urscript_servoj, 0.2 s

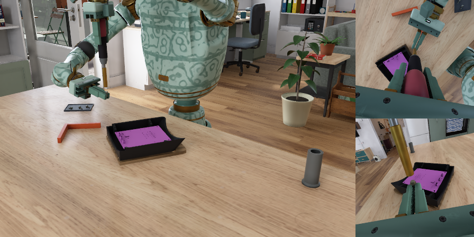R joints 58 22 -62 74 -71 67 -103, 499 44 899, -18 96 -23, 98 18 0, 4. L joints 117 17 -90 86 -114 119 -41, 498 50 1093, 0 0 -100, -94 -35 0, 34. Torso joints 290. Base. Camera 1223 1035 1284, -69 -62 -37, -66 75 0
servoj([1.0066, 0.3818, -1.0897, 1.2843, -1.2449, 1.1727, -1.8019]) # right
rq_move(247) # right
servoj([2.0443, 0.3014, -1.5759, 1.4974, -1.9839, 2.0721, -0.7083]) # left
rq_move(176) # left
set_torso([0.290])
set_base([0.000, 0.000, 0.0000])

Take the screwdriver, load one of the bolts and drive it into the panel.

rq_move(255) # right
servoj([2.0447, 0.3020, -1.5758, 1.4979, -1.9822, 2.0742, -0.7092]) # left
rq_move(199) # left
set_base([0.000, 0.000, -0.0001])
